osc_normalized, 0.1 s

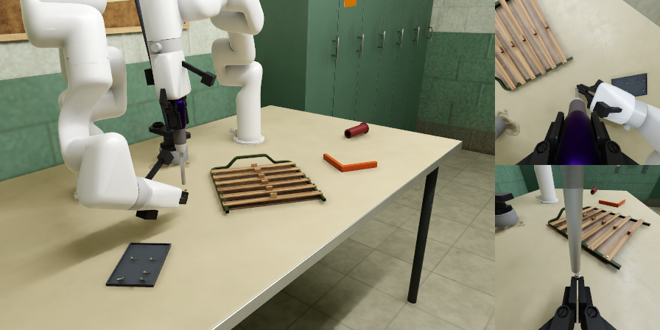R 366 -261 62, -15 88 -44, 98 17 0, 2. L 359 -238 266, 10 4 -99, 49 -87 1, 36. Camera 1127 -812 512, -64 68 -37, 73 68 -2

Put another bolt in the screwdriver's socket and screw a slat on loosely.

[0.000, 0.000, 0.000, 0.000, 0.000, 0.000, 1.00, 0.001, 0.000, -0.019, 0.000, 0.000, 0.000, 1.00]
